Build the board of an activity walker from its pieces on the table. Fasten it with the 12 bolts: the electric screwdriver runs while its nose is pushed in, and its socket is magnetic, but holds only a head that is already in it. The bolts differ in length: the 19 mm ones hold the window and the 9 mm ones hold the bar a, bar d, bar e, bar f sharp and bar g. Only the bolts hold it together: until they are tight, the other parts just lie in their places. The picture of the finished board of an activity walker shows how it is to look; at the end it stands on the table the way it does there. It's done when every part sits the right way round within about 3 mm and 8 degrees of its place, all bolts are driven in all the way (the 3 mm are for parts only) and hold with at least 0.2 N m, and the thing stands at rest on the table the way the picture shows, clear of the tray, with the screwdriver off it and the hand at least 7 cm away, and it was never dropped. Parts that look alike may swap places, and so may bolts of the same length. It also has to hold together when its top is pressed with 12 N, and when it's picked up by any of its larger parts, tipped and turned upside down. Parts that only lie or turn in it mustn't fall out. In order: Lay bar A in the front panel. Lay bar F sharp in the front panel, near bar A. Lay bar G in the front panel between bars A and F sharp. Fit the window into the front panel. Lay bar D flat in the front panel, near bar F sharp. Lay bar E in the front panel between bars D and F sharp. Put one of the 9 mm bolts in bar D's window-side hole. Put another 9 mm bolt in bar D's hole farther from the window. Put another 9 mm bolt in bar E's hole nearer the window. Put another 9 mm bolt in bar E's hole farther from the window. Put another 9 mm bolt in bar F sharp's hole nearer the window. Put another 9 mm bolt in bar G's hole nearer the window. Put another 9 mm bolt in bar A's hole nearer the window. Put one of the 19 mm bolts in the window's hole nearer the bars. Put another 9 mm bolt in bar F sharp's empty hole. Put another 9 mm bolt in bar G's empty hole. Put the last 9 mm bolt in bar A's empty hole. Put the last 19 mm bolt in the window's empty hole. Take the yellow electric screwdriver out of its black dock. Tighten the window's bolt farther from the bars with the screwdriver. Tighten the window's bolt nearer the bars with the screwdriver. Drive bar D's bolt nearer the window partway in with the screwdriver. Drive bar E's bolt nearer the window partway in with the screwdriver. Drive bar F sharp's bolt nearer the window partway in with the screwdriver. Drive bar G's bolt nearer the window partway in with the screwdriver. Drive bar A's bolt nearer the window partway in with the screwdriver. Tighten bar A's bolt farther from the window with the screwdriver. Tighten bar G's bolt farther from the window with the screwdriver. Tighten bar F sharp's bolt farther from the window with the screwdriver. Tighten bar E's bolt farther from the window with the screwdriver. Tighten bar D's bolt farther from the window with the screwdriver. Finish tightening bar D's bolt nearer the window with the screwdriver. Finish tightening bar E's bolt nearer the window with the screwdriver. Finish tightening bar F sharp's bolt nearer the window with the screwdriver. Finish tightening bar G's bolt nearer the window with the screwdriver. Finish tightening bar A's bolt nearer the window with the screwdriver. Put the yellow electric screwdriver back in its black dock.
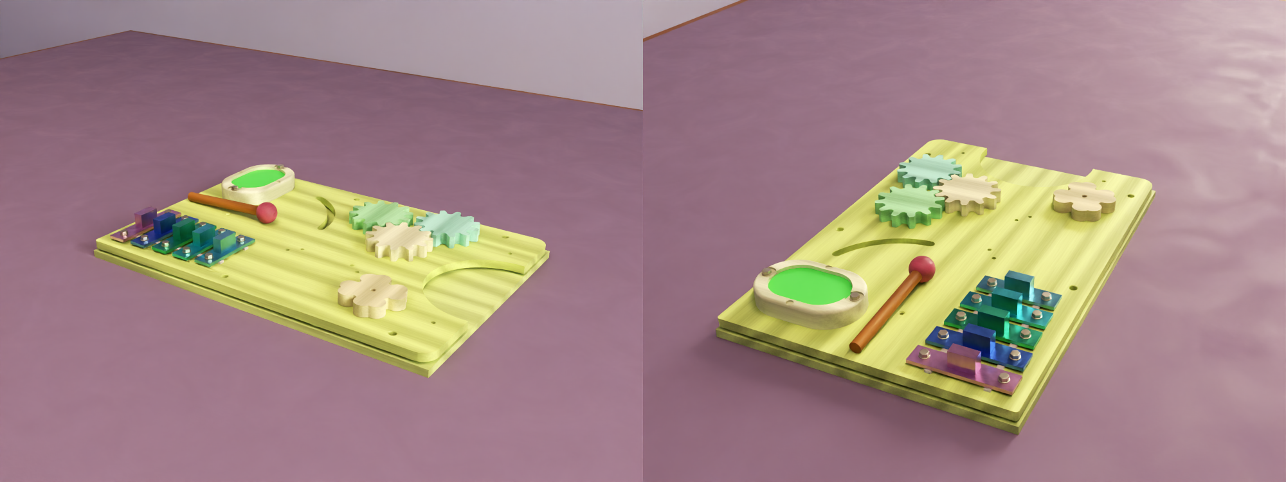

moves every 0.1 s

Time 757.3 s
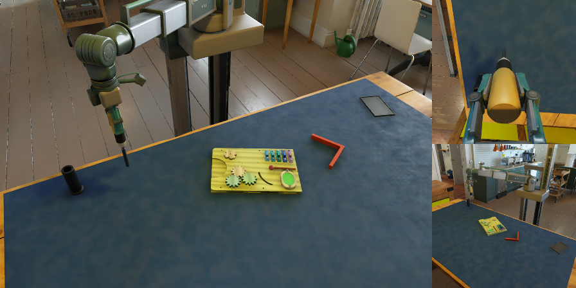C542 R425644429500600500555500416034e437590452

R570505500500497500500
R569505500500496500500
R568503500
R567503500500496499500
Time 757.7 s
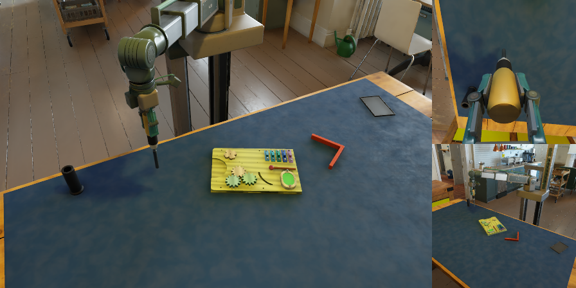C542 R451646429499600500558500419034e458592453

R567503500500497499500
R568504500500496499500
R568504500500497500500
R569505500500496500500
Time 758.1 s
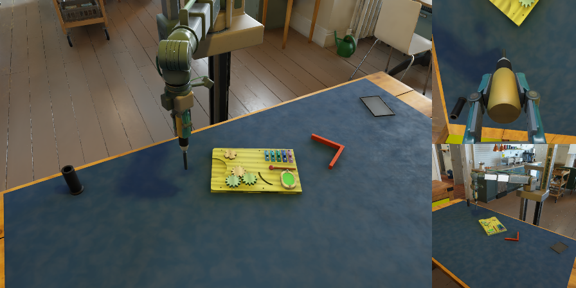C542 R471647428500600500561500421034e477593453

R570504499500497500500
R570504499500497499500
R570502499500497499500
R570502500500496499500
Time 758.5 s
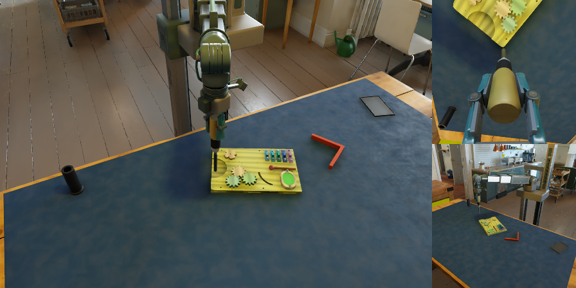C542 R498649428500600500564500423034e498595453

R570501500500496500500
R569501500500496500500
R568501499
R568502500500497499500
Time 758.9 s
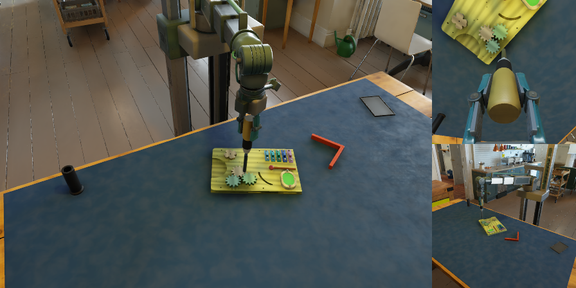C542 R522650427499600500568501426034e518595452

R569503500500497499500
R568505500500496499500
R565507499
R556510499500497499500
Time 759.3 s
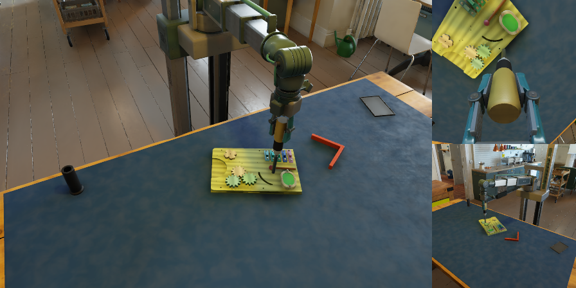C542 R545652427500600500571500429034e538597451

R544513499
R529517500500498500500
R517520500
R508520500
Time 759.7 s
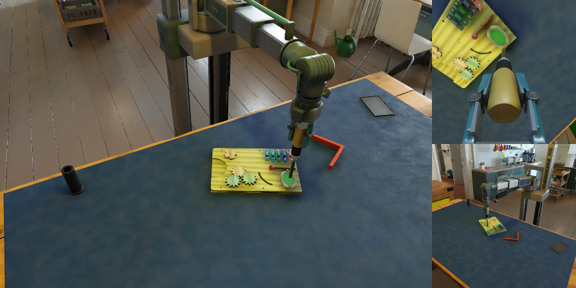C542 R557657427500600500572500431034e549602450

R502519500
R500514500
R499509500
R500504500
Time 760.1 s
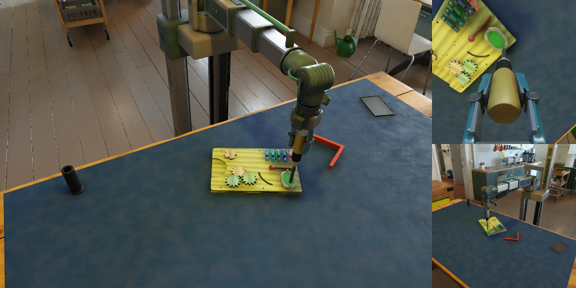C542 R558663427500600500572500431034e550607450

hold
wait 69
R500500500
hold
R500501499
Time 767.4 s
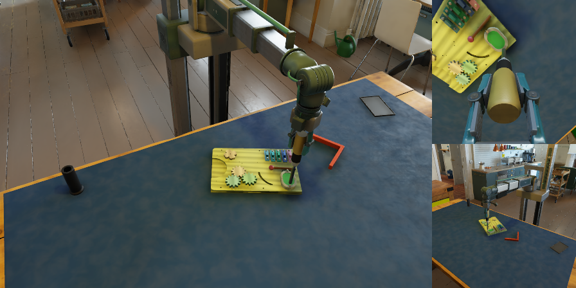C542 R558664427500600500572500431034e550607450

R499501499
R499502499501500499500
R499502499
R499502499
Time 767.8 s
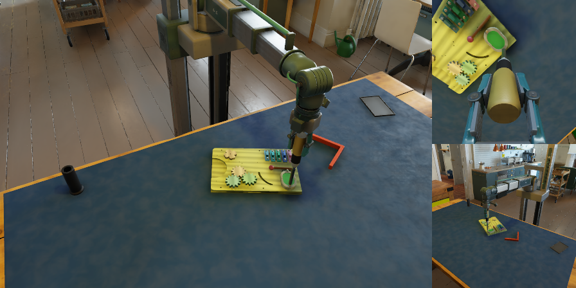C542 R557665426500600501572500431034e549608449

R500502499
R500502499
R500502500
R500503500
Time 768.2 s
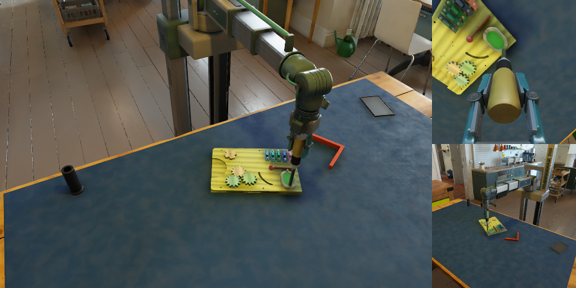C542 R557666426501600501572500431034e549609449

hold
R500503500
R500504500
R500505500
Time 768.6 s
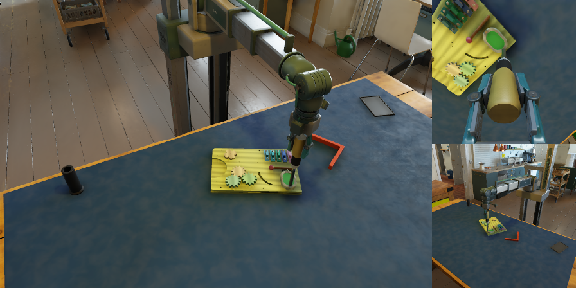C542 R558666426501600501572500431034e549609449

R500505500
R500506500
hold
hold
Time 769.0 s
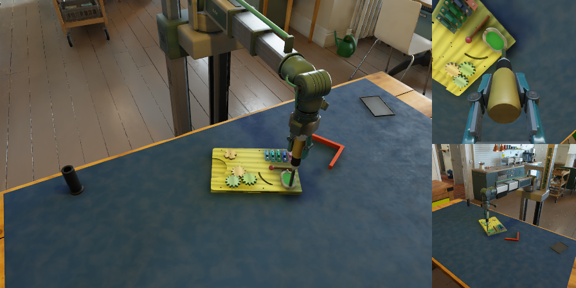C542 R557667426501600501572500431034e549610449

hold
hold
R500504500
hold
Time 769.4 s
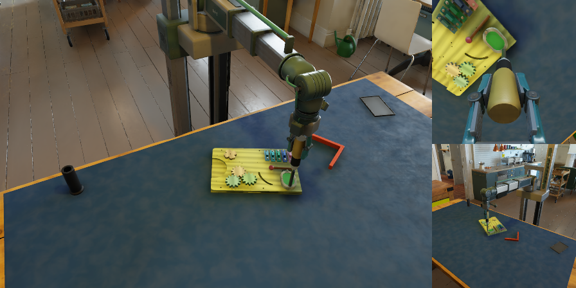C542 R558667426501600501572500431034e549610449

hold
hold
R500503501499500500500
hold
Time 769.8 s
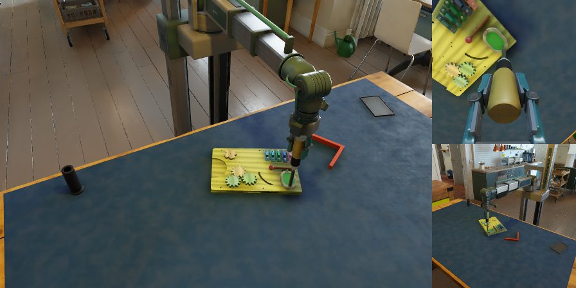C542 R558667426501600501572500431034e549610449

R500504501
hold
R501504500500500501500
hold
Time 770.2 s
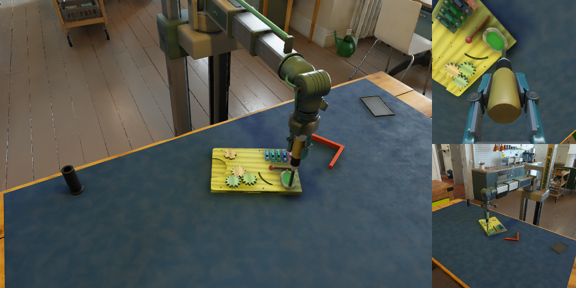C542 R558667426501600500572499431034e549611450

hold
R501503500
R501504500
hold
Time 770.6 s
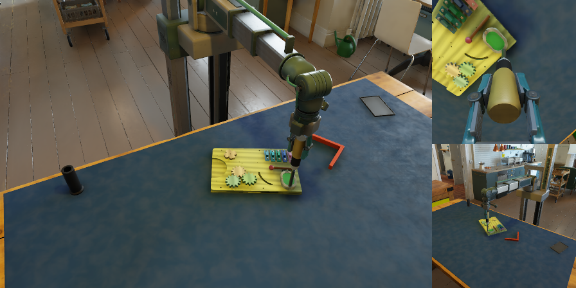C542 R558667426500600500572500431034e549611450

hold
hold
hold
hold
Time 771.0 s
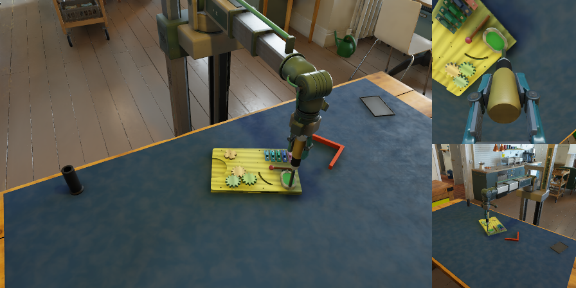C542 R558668426500600500572500431034e550611450

R500504500
R500504500500500500500
hold
R500504500
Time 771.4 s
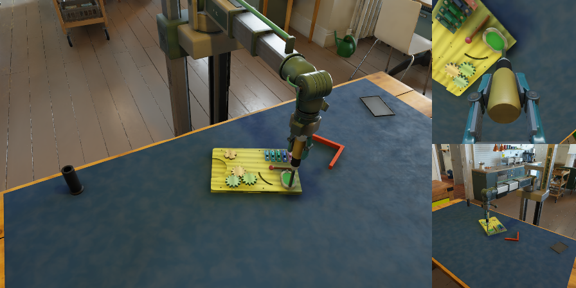C542 R558668426500600500572500431034e550611450

hold
R500504500
hold
hold
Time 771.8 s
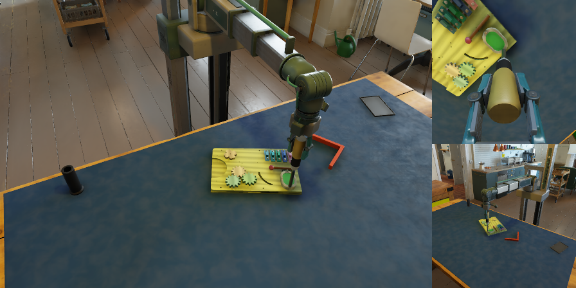C542 R558668426500600500572500431034e550611450

R500504500
hold
hold
R500504499
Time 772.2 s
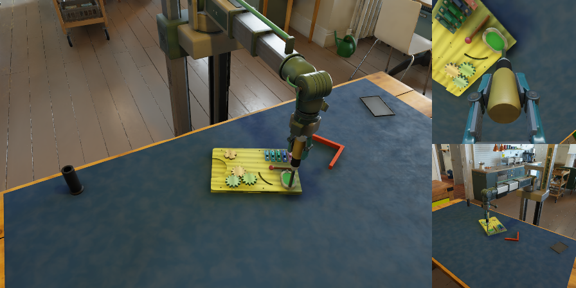C542 R558668426500600500572500431034e550611450

hold
hold
R500504500
hold
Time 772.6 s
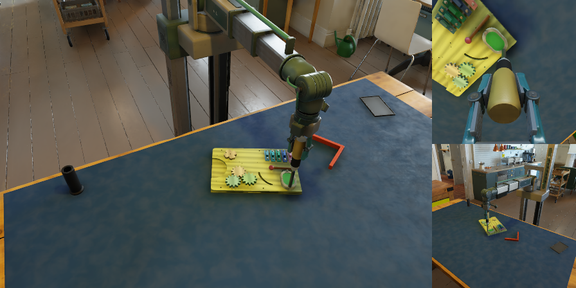C542 R558668426500600500572500431034e550611450

R500504500
hold
R500504500
hold
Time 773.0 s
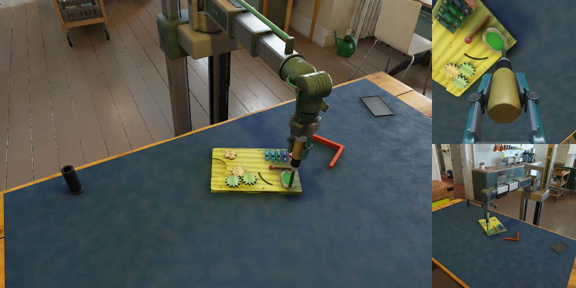C542 R558669426500600500572500431034e550612450

R500504500
hold
hold
hold
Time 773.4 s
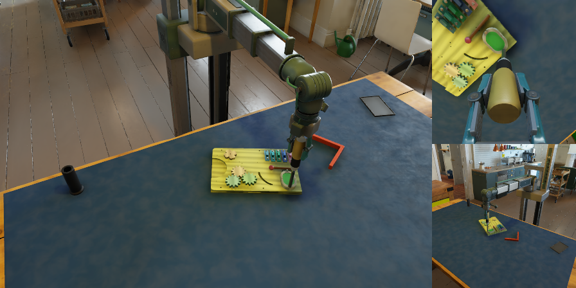C542 R558669426500600500573500431034e550612450

hold
hold
hold
hold
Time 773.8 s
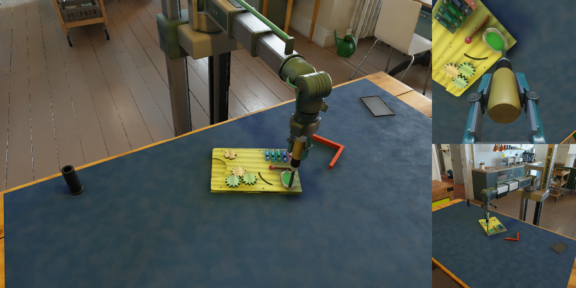C542 R558669426500600500572500431034e550612450

hold
hold
hold
hold
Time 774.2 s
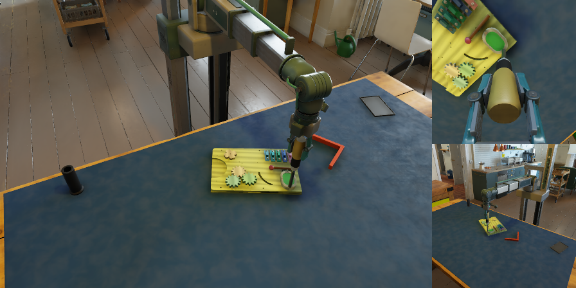C542 R558669426500600500572500431034e550612450

hold
hold
hold
hold
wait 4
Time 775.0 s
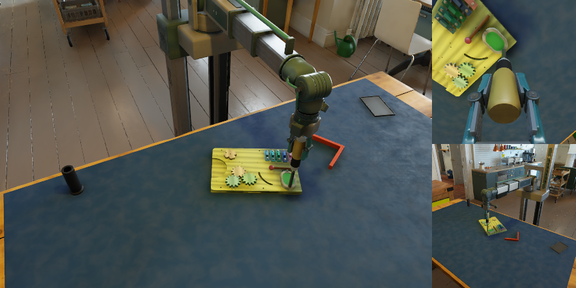C542 R558669426500600500572500431034e550612450

hold
hold
hold
hold
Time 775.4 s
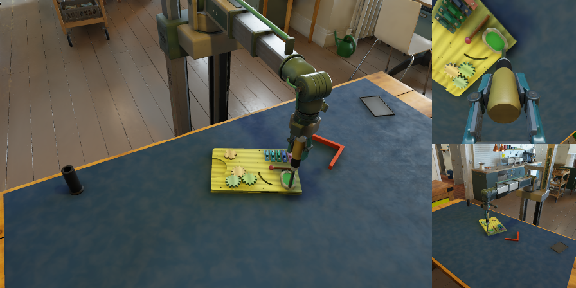C542 R558669426500600500572500431034e550612450

hold
R500500500
R500498500
hold
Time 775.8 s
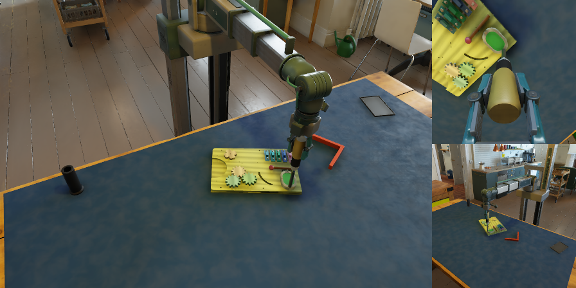C542 R558668426500600500572500431034e550611450

hold
R500500500
hold
hold
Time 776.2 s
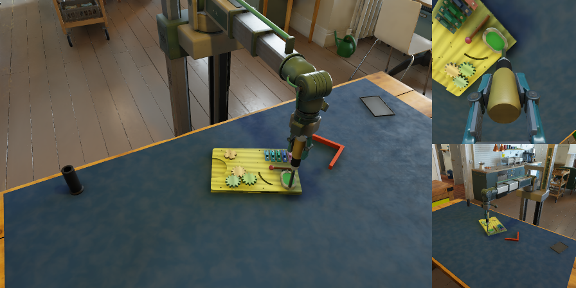C542 R558668426500600500572500431034e550611450

hold
hold
hold
hold
hold
